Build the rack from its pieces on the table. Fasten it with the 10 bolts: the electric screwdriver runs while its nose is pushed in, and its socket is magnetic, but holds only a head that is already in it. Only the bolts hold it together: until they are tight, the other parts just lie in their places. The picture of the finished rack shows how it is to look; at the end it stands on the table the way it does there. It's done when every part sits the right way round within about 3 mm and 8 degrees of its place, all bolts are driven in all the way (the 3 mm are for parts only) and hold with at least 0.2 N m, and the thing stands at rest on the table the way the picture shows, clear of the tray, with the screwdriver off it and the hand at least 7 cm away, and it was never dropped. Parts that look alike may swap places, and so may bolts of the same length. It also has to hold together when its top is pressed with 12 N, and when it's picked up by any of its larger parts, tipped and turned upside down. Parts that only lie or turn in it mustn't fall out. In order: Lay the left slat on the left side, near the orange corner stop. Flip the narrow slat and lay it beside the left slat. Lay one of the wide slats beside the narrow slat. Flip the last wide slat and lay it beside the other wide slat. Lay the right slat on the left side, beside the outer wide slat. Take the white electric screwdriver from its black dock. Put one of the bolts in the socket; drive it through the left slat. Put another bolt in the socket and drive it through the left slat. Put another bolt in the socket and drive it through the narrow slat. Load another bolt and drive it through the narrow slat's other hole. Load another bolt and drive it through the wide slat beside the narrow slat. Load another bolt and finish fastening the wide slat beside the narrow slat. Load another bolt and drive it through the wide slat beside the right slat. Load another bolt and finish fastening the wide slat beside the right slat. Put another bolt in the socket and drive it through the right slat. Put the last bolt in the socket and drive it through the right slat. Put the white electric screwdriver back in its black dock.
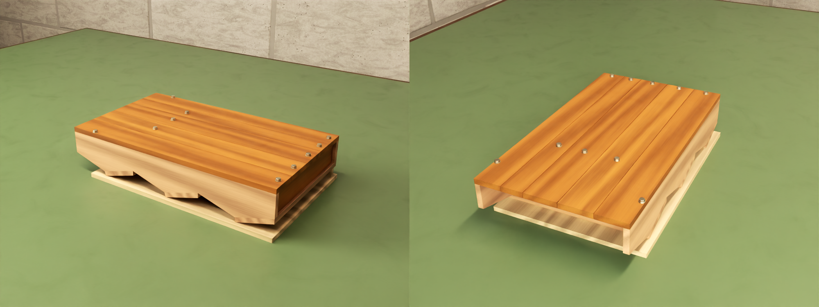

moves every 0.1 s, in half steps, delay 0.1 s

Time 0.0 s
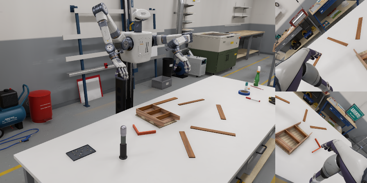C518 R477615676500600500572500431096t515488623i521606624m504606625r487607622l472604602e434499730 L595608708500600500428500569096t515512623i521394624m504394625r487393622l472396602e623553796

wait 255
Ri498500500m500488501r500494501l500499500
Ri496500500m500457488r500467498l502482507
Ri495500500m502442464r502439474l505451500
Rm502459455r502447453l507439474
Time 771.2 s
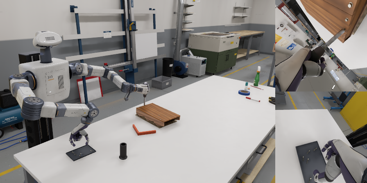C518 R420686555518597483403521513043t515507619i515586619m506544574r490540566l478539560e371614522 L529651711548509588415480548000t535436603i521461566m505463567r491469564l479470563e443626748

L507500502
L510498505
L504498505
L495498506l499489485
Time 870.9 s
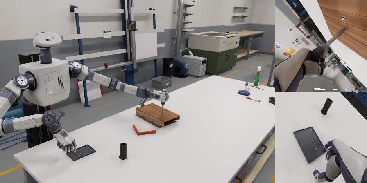C518 R404686542485597519593521471043t515507619i515586620m506544574r490540566l479539560e308641517 L565651668570510571431480570000t535436603i520461566m505463567r491469564l479470563e461642712

Ll499489485
hold
hold
Lr499490491
hold
Lm500492493
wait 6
Lr498490491
hold
hold
hold
hold
hold
Ll499489484
hold
hold
hold
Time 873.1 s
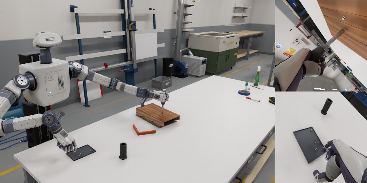C518 R404686542485597519593521471043t515507619i515586620m506544574r490540566l479539560e308641517 L565651668570510571431480570000t535436603i520461566m505463566r491469564l478470563e461642712

Lr499490491
hold
hold
Lm500492494
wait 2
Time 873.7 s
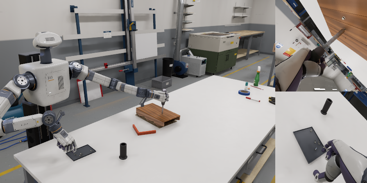C518 R404686542485597519593521471043t515507619i515586620m506544574r490540566l479539560e308641517 L565651668570510571431480570000t535436603i520461566m506463566r491469564l478471563e461642712

hold
hold
L499500498
hold
L499498498l500488485
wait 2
L501498498
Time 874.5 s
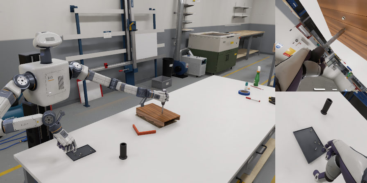C518 R404686542485597519593521471043t515507619i515586620m506544574r490540566l479539560e308641517 L565651668570510571432480570000t535436603i520461566m506463567r491469564l479470563e461642712

hold
L498498501
Li500494492l499489485
L500498500
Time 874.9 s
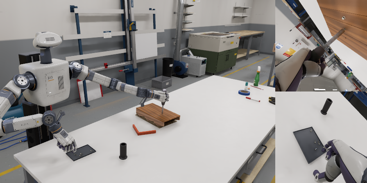C518 R404686542485597520593521471043t515507619i515586620m506544574r490540566l479539560e308641517 L565651668570510571432480570000t535436603i520461566m506463567r491469564l479470563e461642712

hold
hold
L500500500
hold
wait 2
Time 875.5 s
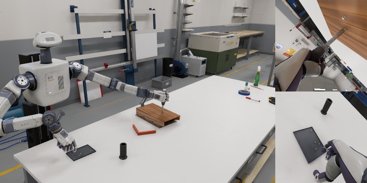C518 R404686542485597520593521471043t515507619i515586620m506544574r490540566l479539560e308641517 L565651668570510571432480570000t535436603i520461566m506463567r491469564l479470563e461642712

Ll499489485
hold
hold
hold
hold
hold
Lm499492494
hold
Li501494492
hold
hold
hold
Li500494492
hold
hold
hold
hold
hold
hold
hold
Lm500492493
hold
hold
hold
hold
Lm500492494
hold
hold
hold
hold
hold
hold
hold
hold
hold
hold
Lr498489491
hold
hold
Li500494492
hold
hold
Lm499492494
hold
hold
hold
hold
hold
hold
hold
hold
hold
hold
Lm500492493
hold
hold
hold
Lm500492494
Lr499490491
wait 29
Lm499492494
hold
hold
L501500502
hold
L501504502
L500508500
L500512500501500498500
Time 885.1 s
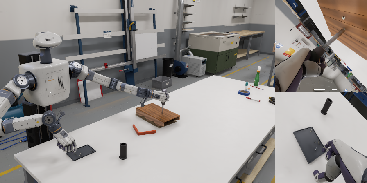C518 R404686542485597520593521471043t515507619i515586620m506544574r490540566l479539560e308641517 L565651668570510571432480570000t535436603i520461566m505463567r491469564l478470563e461642712

L500514500
hold
L500510500
hold
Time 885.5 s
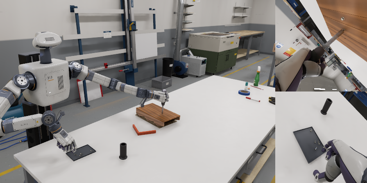C518 R404686542485597520594520471043t515507619i515586620m506544574r490540566l479539560e308641517 L565652668570510571432481570000t535436603i520461566m505463567r491469564l478470563e461642712

hold
L500510500m500492493
hold
hold
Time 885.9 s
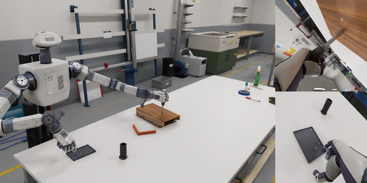C518 R404686542485597520593520471043t515507619i515586620m506544574r490540566l479539560e308641517 L565652668570510571432481570000t535436603i520461566m505463566r491469564l478470563e461642712

L502510499
hold
hold
Li501494493
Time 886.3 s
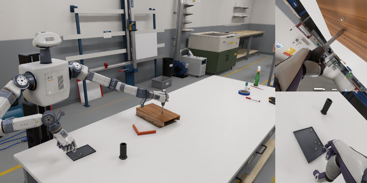C518 R404686542485597520593520471043t515507619i515586620m506544574r490540566l479539560e308641517 L565652668570510571431481570000t535436603i520461566m505463566r491469564l478470563e461642712

hold
L500510500
hold
L502512499
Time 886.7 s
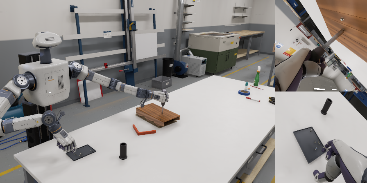C518 R404686542485597520593520471043t515507619i515586620m506544574r490540566l479539560e308641517 L565652668570510571432481570000t535436603i521461566m505463566r491469564l478470563e461642712

Lm500492494
Li500494492
hold
hold
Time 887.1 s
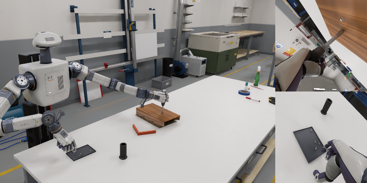C518 R404686542485597520594520471043t515507619i515586620m506544574r490540566l479539560e308641517 L565652668570510571432481570000t535436603i520461566m506463567r491469564l478470563e461643712

hold
hold
hold
L502510499
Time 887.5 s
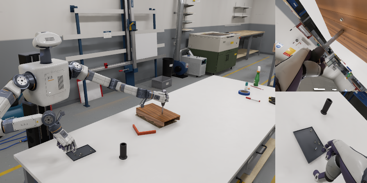C518 R404686542485597520593520471043t515507619i515586620m506544574r490540566l479539560e308641517 L565652668570510571432481570000t535436603i520461566m506463567r491469564l478470563e461643712

hold
hold
hold
L502510499
